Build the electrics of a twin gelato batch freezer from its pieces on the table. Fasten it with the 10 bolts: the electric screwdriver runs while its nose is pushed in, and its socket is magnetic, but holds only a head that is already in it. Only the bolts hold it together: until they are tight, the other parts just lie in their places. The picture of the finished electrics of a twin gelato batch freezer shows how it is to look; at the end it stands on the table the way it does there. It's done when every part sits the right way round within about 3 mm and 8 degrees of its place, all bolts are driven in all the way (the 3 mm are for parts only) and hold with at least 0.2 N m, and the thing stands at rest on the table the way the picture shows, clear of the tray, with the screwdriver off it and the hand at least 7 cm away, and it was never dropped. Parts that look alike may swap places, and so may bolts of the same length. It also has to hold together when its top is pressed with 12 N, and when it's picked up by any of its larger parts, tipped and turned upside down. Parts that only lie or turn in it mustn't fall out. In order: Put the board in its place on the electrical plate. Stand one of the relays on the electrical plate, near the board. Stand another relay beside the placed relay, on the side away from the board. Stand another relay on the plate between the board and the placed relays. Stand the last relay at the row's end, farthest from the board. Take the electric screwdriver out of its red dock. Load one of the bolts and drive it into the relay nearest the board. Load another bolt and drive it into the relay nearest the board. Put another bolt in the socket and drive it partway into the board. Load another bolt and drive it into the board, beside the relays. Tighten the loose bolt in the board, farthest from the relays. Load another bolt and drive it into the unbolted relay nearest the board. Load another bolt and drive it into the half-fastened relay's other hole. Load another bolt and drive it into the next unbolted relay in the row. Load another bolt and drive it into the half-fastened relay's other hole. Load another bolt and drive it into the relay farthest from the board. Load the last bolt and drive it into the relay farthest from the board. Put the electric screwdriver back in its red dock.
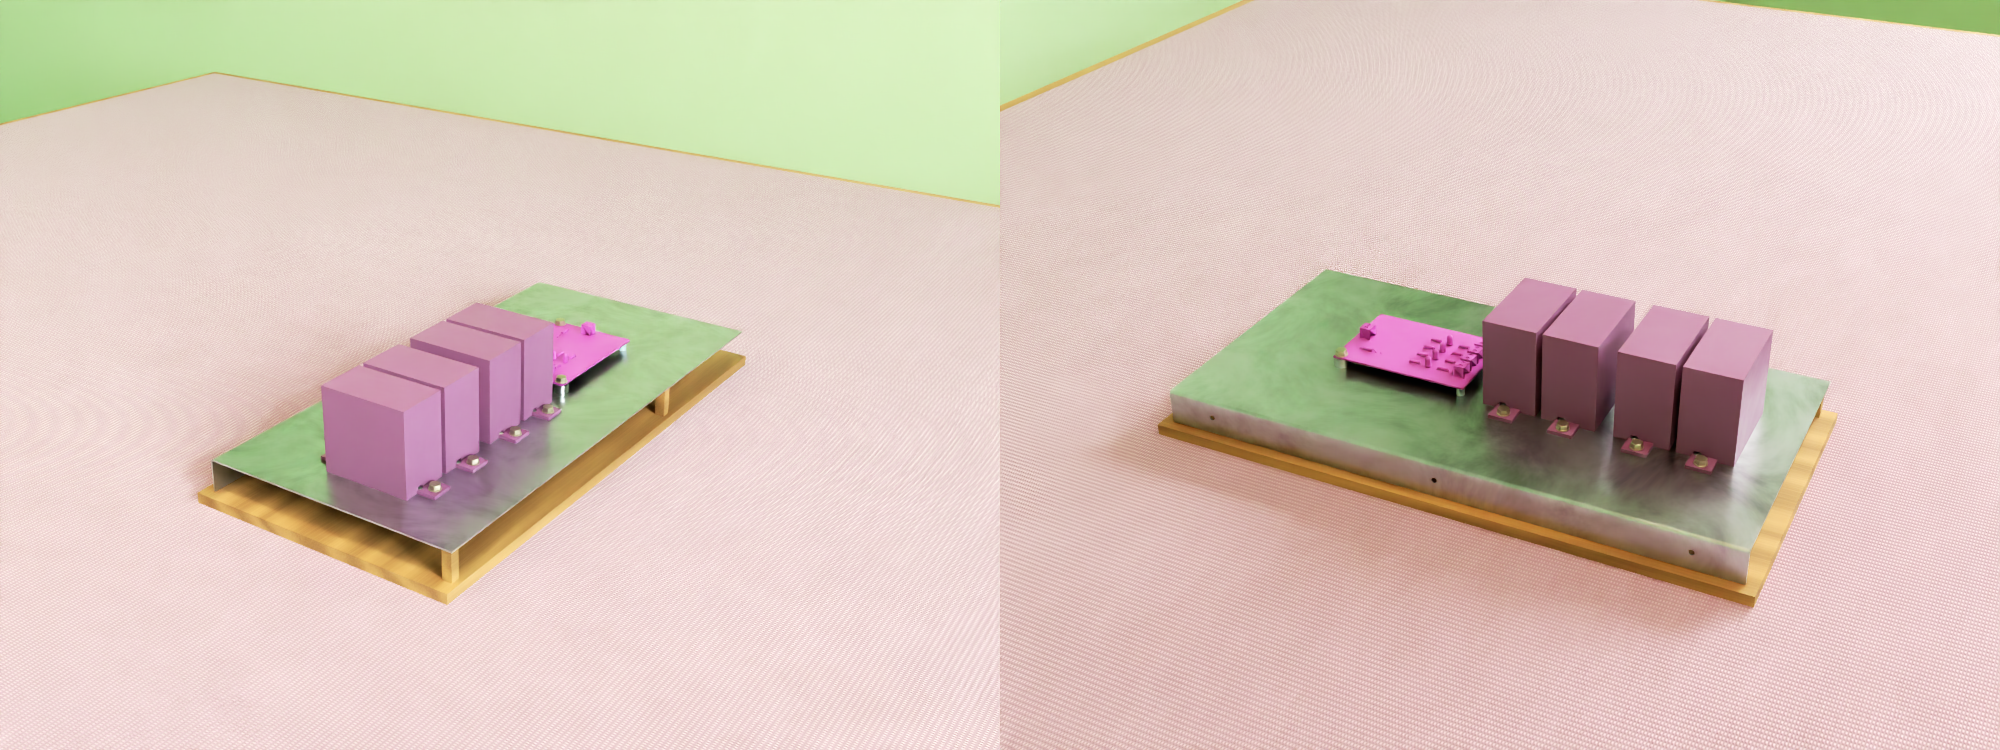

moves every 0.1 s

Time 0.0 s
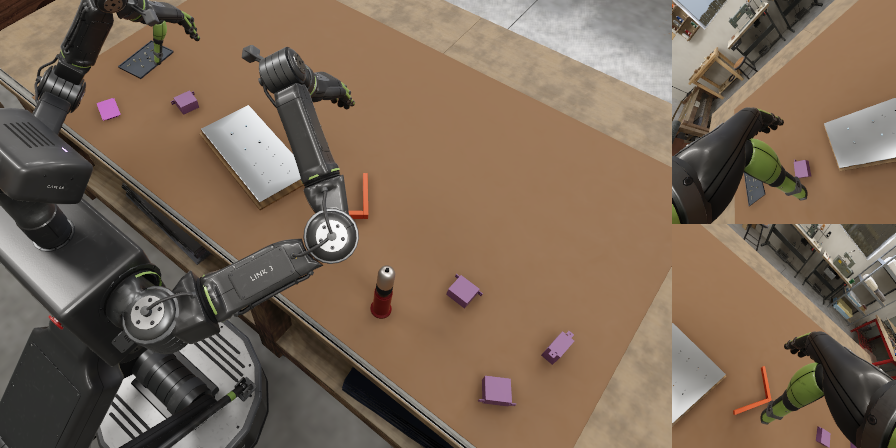C557 R482703447500600500563500577096t515488623i521606624m504606625r487607622l472604602e489693365 L394709509500600500437500423096t515512623i521394624m504394625r487393622l472396602e329717480

R500499499 L500499499
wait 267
Lm500502500
Li498500500m500519499r500511501l500502501
Li496500500m500544485r500542494l502524507
Li495500500m501554462r502563467l506554496
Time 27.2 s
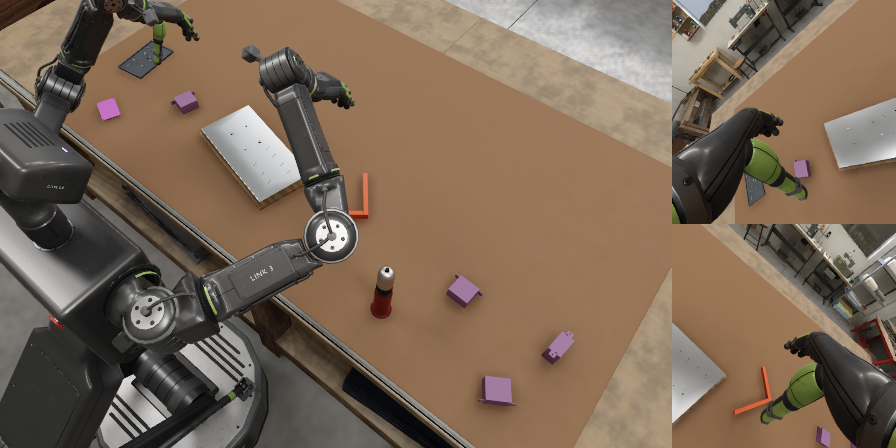C557 R482703447500600500563500577096t515488623i521606624m504606625r487607622l472604602e489693365 L394709509500600500437500423096t515512623i520394624m504408625r487402622l472398604e329717480

Lm502539457r503549448l507560468
Li498500500m502516471l505536455
Lm501503489l501509466
Lm500501494l500499485
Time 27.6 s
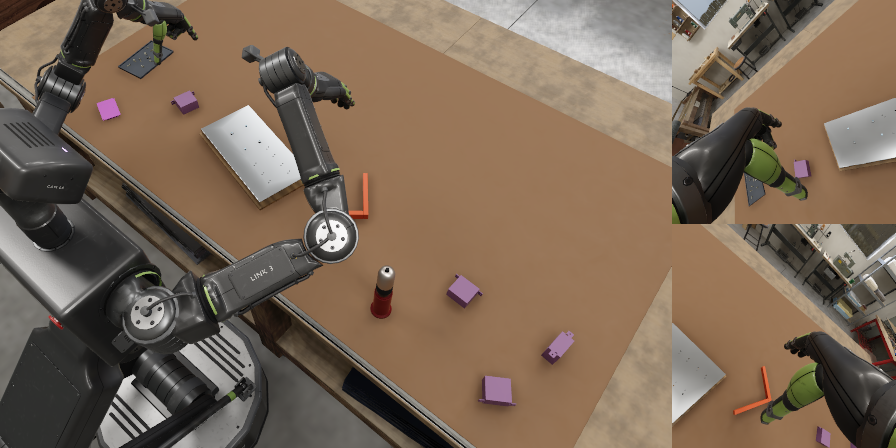C557 R482703447500600500563500577096t515488623i521606624m504606625r487607622l472604602e489693365 L394709509500600500437500423072t515512623i515395624m506456579r490461571l479462565e329717480

Lm500500495r500499495
Ll500500497
hold
L499499498
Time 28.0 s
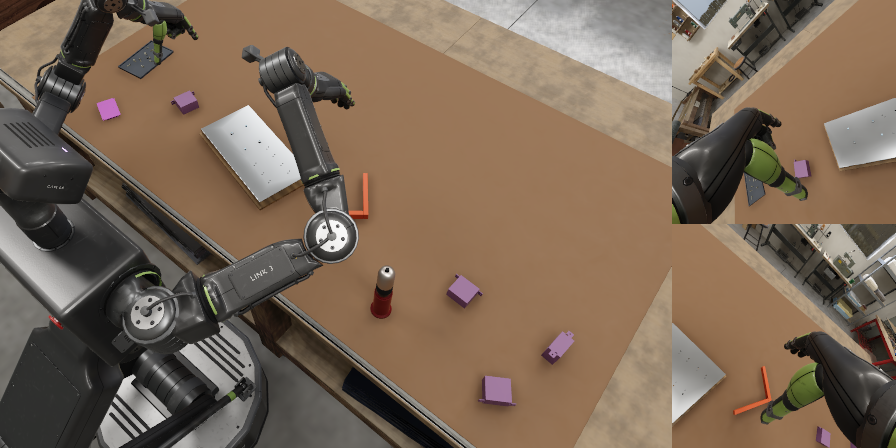C557 R482703447500600500563500577096t515488623i521606624m504606625r487607622l472604602e489693365 L394709509500600500437500423072t515512623i515394624m506456574r490460566l478461560e329717480

L495502500500501500500e490499500
L489506502500502500500e479498499
L479511505501503499500e465499496
L471515507501505499500t500496501i500504501e456502492
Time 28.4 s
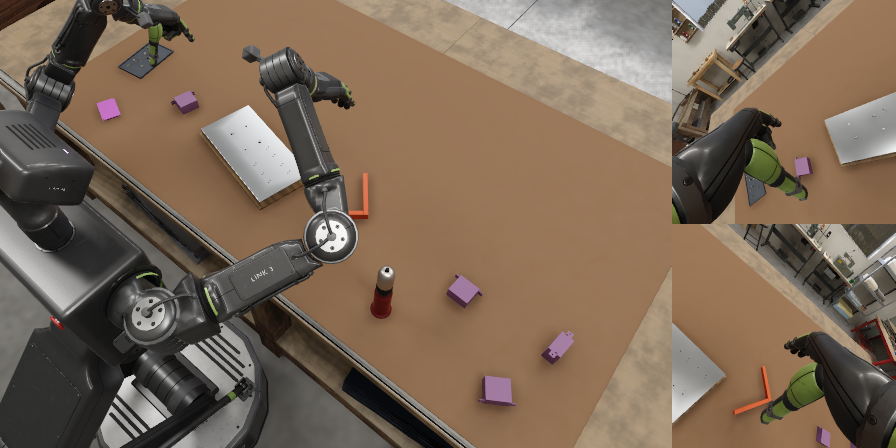C557 R482703447500600500563500577096t515488623i521606624m504606625r487607622l472604602e489693365 L390712510500600501435501424072t515512623i515394624m506456574r490460566l478461559e320716480

L464521508500506499500t500488502i500511502
L462523509500506499500t500487501i500514501
L461525508501507499500t500488500i500512500
L461524507501507499500t500498500i500503500
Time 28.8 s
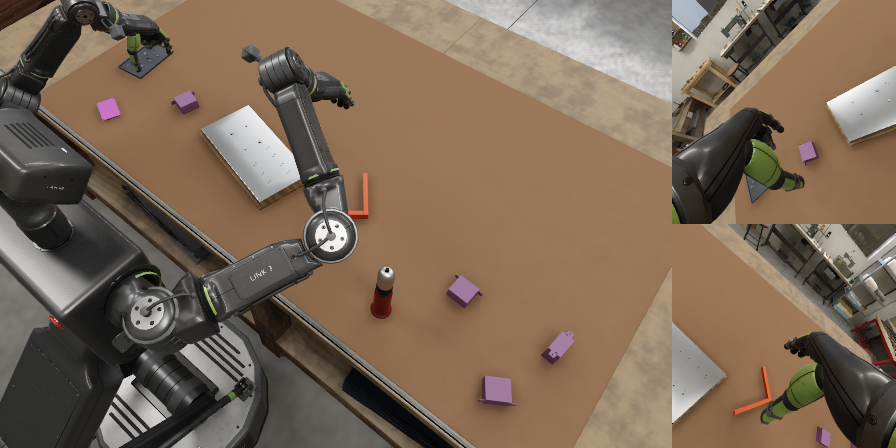C557 R482703447500600500563500577096t515488623i521606624m504606625r487607622l472604602e489693365 L374722514502600501428502431050t515498625i515410625m506456574r490460566l478461559e300720473

L460523507500507499500t501481500i501518500m500500498r500500498l501499499
L460523507500507499500t501466496i502534496m500500497r500500497l501499497
L461523508501506499500t502463493i503536492m500500497r500500497
L462523509501506499500t499514500i499484500m500500502r500500502l500500502
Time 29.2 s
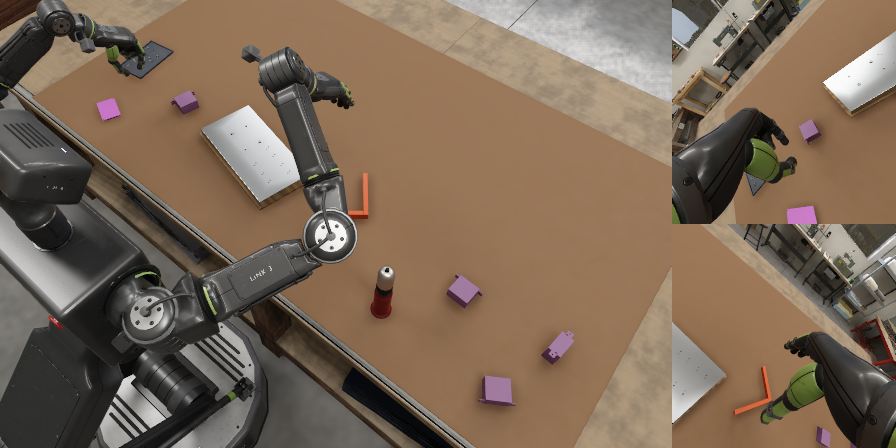C557 R481703447500600500563500577096t515488623i521606624m504606625r487607622l472604602e489693365 L356733518503600502421503439003t516467622i517442622m506456571r490460563l479460557e280714460

L462523508501507499500m500500502r500500502l500500502
L461523508501507499500m500500502r500500502
L459523508501506499500m500500501l500500501
L459524508501506499500
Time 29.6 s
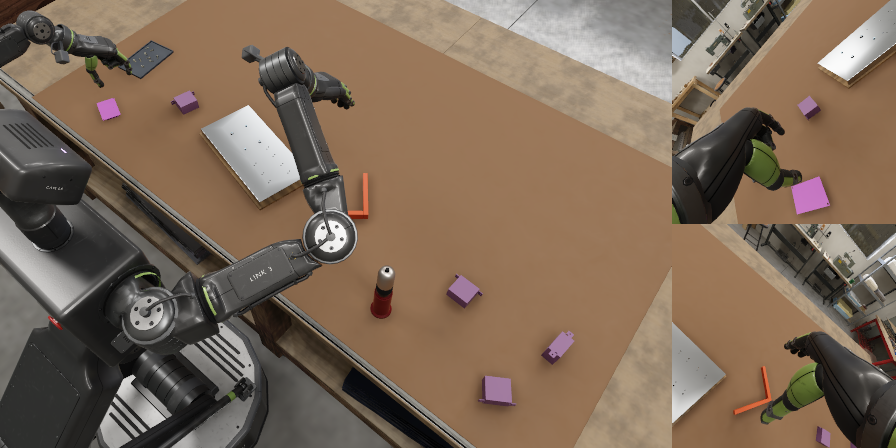C557 R482703447500600500563500577096t515488623i521606624m504606625r487607622l472604602e489693365 L339744522504600502415505447043t515493625i515413625m506456574r490460566l479461559e271697449

L463526506501506499500
L470529504501506499500
R500499498 L480530502
L489529501500502500500
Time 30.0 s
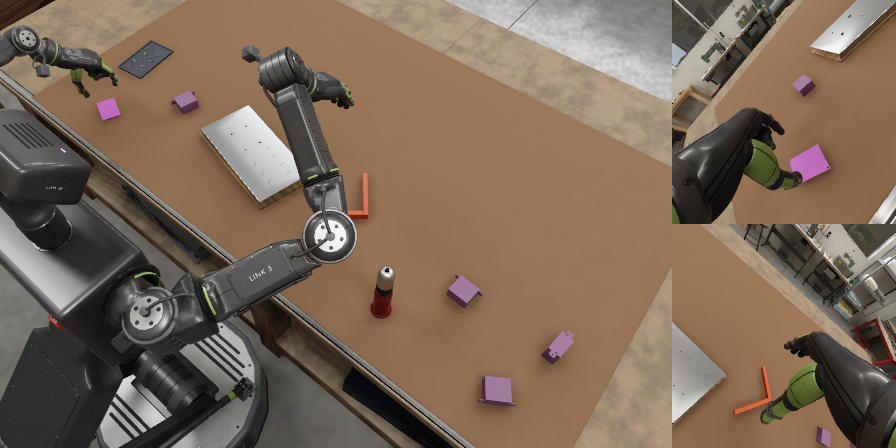C557 R481703447500600500563500577096t515488623i521606624m504606625r487607622l472604602e489693365 L327755524506600503412507453044t515494625i515413625m506456574r490460566l479461560e269696447

L495523500
L498514499
L500507498
hold
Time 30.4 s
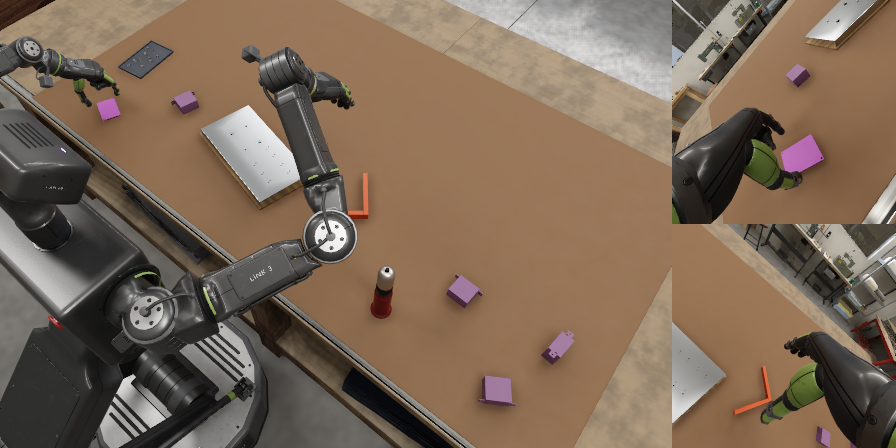C557 R482703447500600500563500577096t515488623i521606624m504606625r487607622l472604602e489693365 L325764524506600503412507454044t515494625i515413625m506456574r490460566l479461560e270698448

hold
hold
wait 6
L500499499
L500501498
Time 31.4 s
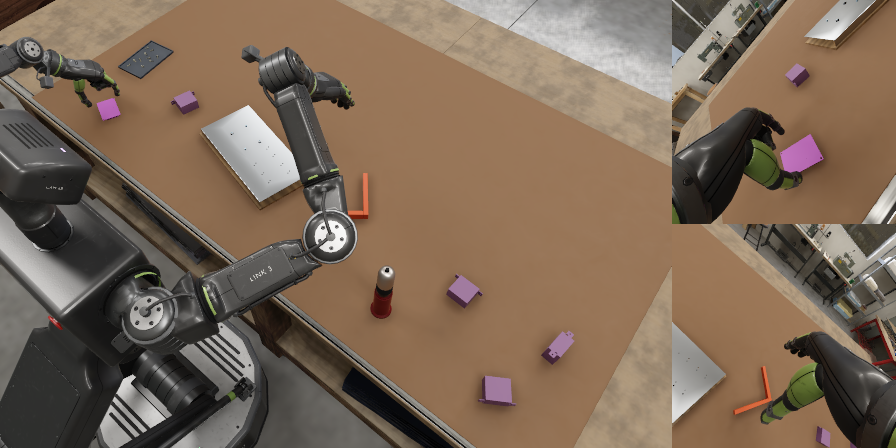C557 R482703447500600500563500577096t515488623i521606624m504606625r487607622l472604602e489693365 L325764524506600503412507454044t515494625i515413625m506456574r490460566l479461560e270698448

L500503498
L500504498
L501504499
L501504499
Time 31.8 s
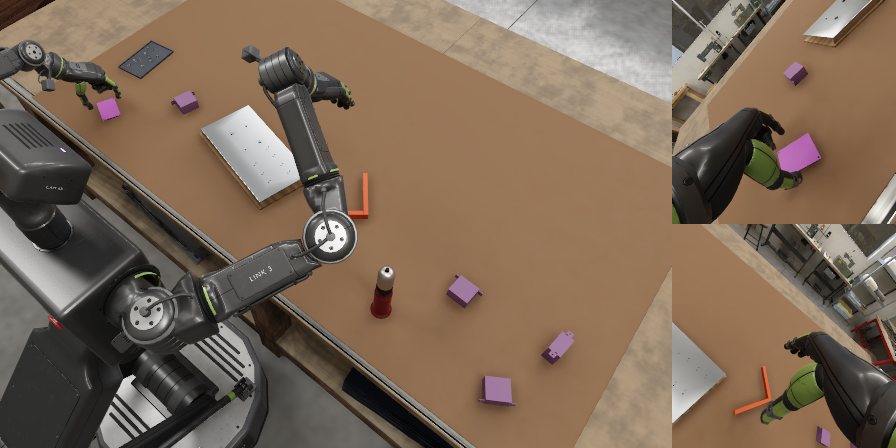C557 R481703447500600500563500577096t515488623i521606624m504606625r487607622l472604602e489693365 L325767524506600503411507454044t515494625i515413625m506456574r490460566l479461560e270699449

L500504498
L500504498
L501504498
L501504499
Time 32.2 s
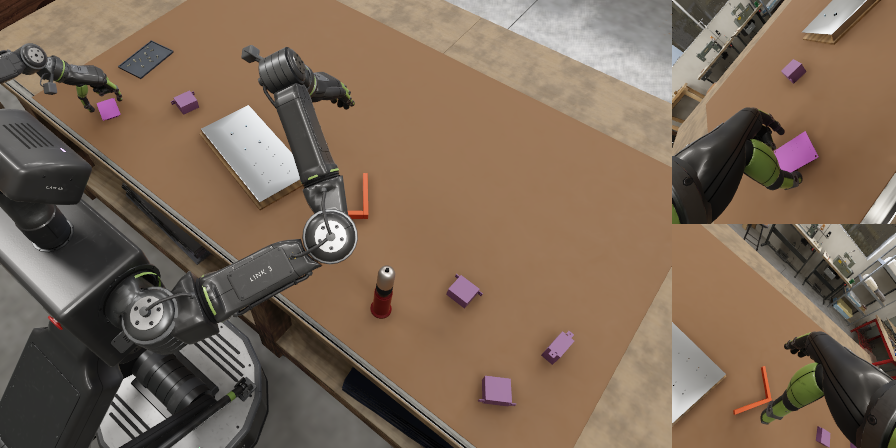C557 R481703447500600500563500577096t515488623i521606624m504606625r487607622l472604602e489693365 L325769524506600503412507454044t515494625i515413625m506456574r490460566l479461560e270699449

L501504499
L500504499
L500503499
L500502499
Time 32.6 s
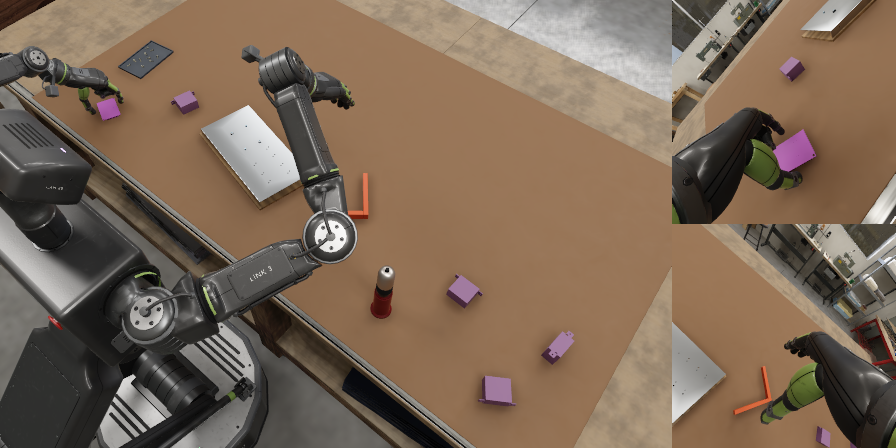C557 R482703447500600500563500577096t515488623i521606624m504606625r487607622l472604602e489693365 L325771524506600503412506454044t515494625i515413625m506456574r490460566l479461560e270700449

L500502499
L500502499
L500501499
L500501499
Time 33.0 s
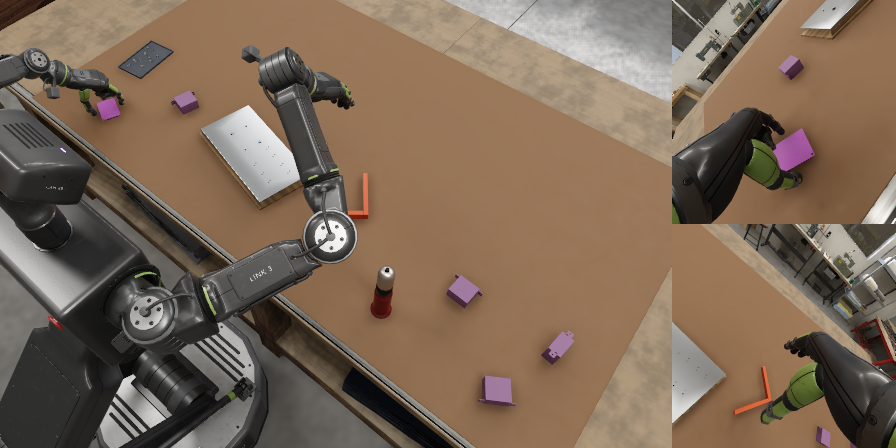C557 R482703447500600500563500577096t515488623i521606624m504606625r487607622l472604602e489693365 L325772524506600503412507454044t515494625i515413625m506456574r490460566l479461560e270701450

L500502499
L500502499
L500498499
hold
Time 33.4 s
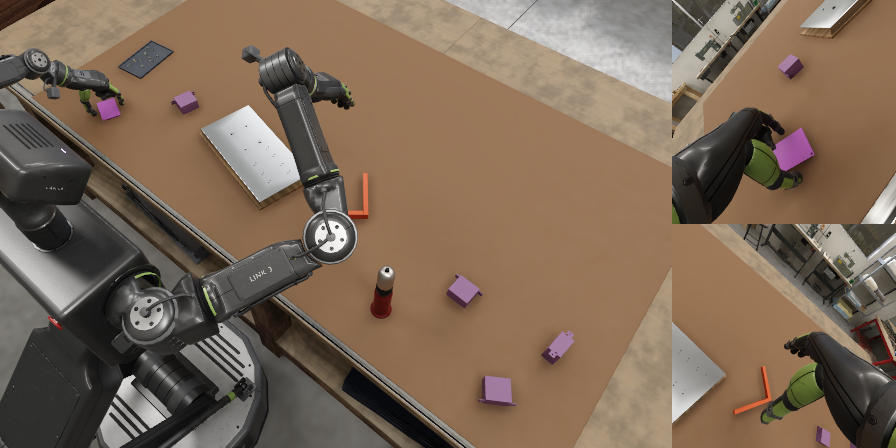C557 R482703447500600500563500577096t515488623i521606624m504606625r487607622l472604602e489693365 L325773524506600503412506454044t515494625i515413625m506456574r490460566l479461560e271701450

hold
hold
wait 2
Lt500496500i500506500
Lt500489500i500513500
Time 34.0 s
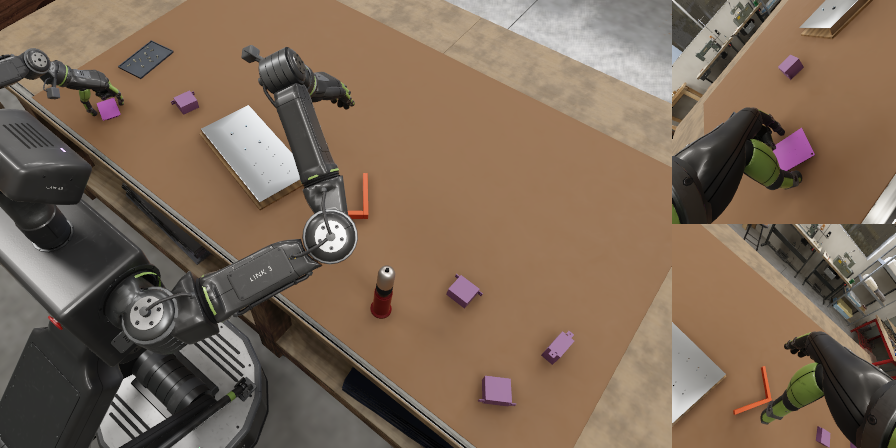C557 R482703447500600500563500577096t515488623i521606624m504606625r487607622l472604602e489693365 L325773524506600503412506454040t515492625i515417625m506456574r490460566l479461560e270701450

Lt500489500i500513500
Lt500490500i500512500
Lt500502500i500501500
Lt500499499i500502499m500500499r500500499l500500499
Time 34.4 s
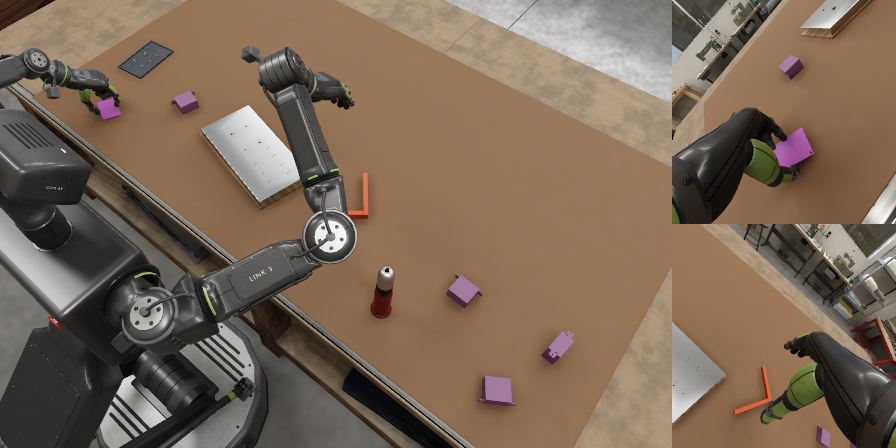C557 R481703447500600500563500577096t515488623i521606624m504606625r487607622l472604602e489693365 L325773524506600503412507454029t515485625i515427625m506456574r490460566l479461560e270701450

Lt501497499i501504499m500500497r500500497l500500497
Lt501492499i501507499l501500497
Lm500500497r500500497
Lt500495500i500505500m500500497r500500497l501499498
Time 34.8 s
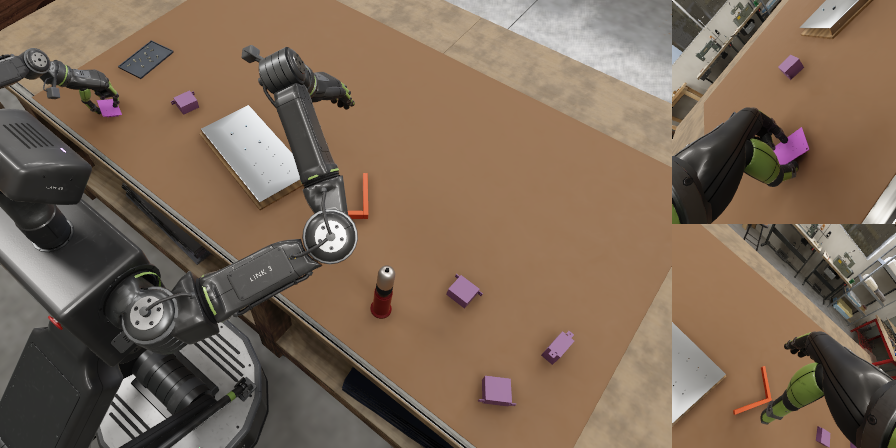C557 R482703447500600500563500577096t515488623i521606624m504606625r487607622l472604602e489693365 L325773524506600503412507454020t516479624i516432624m506456571r490460563l479461557e270701450

Lt500496500i500505500m500500497l500500498
Lm500500497r500500497l500500498
Lm500500497r500499498l500500498
Lt500495499i500506499m500500497l500499498
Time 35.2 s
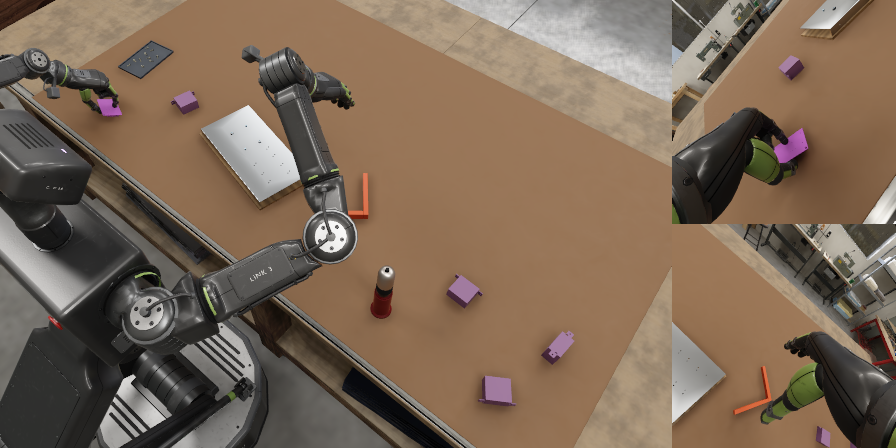C557 R482703447500600500563500577096t515488623i521606624m504606625r487607622l472604602e489693365 L325772524506600503412507454016t516476624i516434625m506456567r491460559l479460554e270701450

L500500499500501502500i500506499m500499498r499499499
L500500499499501503500r499499499l500499499
L501501499497500506500t500496500i501506499
L501501499495500509500r500499499
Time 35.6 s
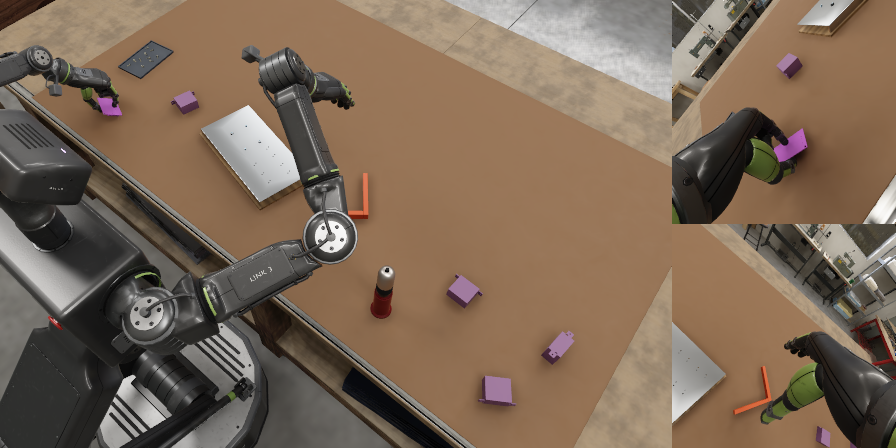C557 R482703447500600500563500577096t515488623i521606624m504606625r487607622l472604602e489693365 L325772524500600500411501454012t516473623i515436625m506455565r490458558l478459553e271702451

L501501499494500512500
L501502499493500514500
L501503499493500515500
L501503499492500515500
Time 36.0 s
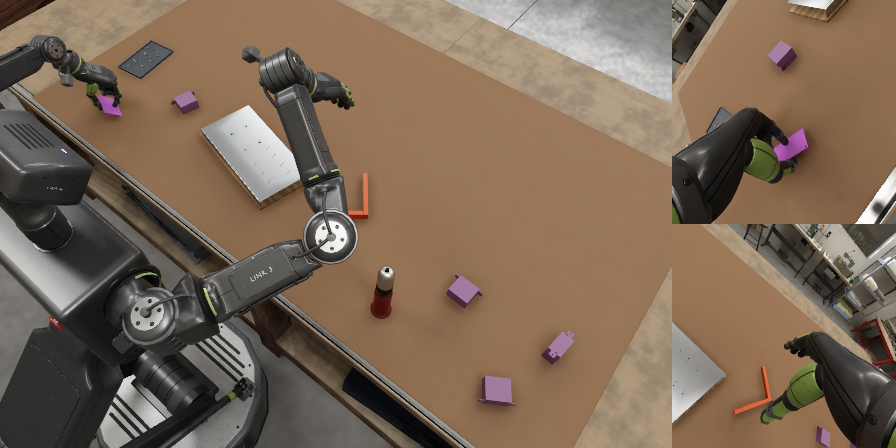C557 R482703447500600500563500577096t515488623i521606624m504606625r487607622l472604602e489693365 L326771525485599493412483455012t516473624i516436625m506455565r490458558l478459552e275708455

L500504498492500515500t500496499i501508498
L499505498493500514500
L498505498494500512500
L497505497495500510500
